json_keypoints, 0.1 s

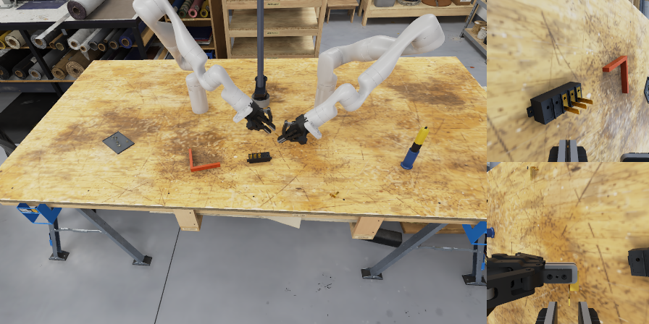R 409 54 167, 1 67 -74, 0 -74 -67, 18. L 427 114 122, 0 -74 -67, 0 -67 74, 0. Camera 1360 70 965, -68 -10 -73, -8 99 -5
{"right": {"points": [407.4, -26.1, 256.7, 408.6, 68.1, 180.0, 408.7, 39.8, 154.6]}, "left": {"points": [427.2, 202.8, 202.5, 427.2, 106.8, 129.8, 427.2, 120.4, 114.6]}}

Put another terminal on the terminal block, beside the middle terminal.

{"right": {"points": [405.5, -19.1, 244.9, 407.3, 75.8, 169.0, 407.6, 47.8, 143.4]}, "left": {"points": [427.2, 202.9, 202.5, 427.2, 106.9, 129.7, 427.2, 120.3, 114.8]}}
